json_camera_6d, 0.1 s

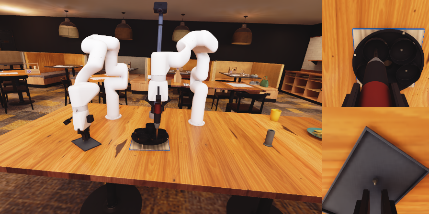R -420 159 905, 5 95 30, 8 -30 95, 14. L -17 7 855, -3 94 34, -100 -2 -4, 37. Camera 488, 4 -95 -30
{"right": {"position": [-0.420, 0.159, 0.905], "rotation": [-0.996, 0.018, 0.093, 0.083, -0.303, 0.950], "gripper": 0.014}, "left": {"position": [-0.017, 0.007, 0.855], "rotation": [0.033, 0.341, -0.939, -0.999, -0.018, -0.042], "gripper": 0.037}}

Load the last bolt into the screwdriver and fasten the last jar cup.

{"right": {"position": [-0.420, 0.162, 0.906], "rotation": [-0.996, 0.019, 0.088, 0.079, -0.301, 0.950], "gripper": 0.014}, "left": {"position": [-0.016, 0.011, 0.857], "rotation": [0.033, 0.344, -0.938, -0.999, -0.014, -0.040], "gripper": 0.000}}
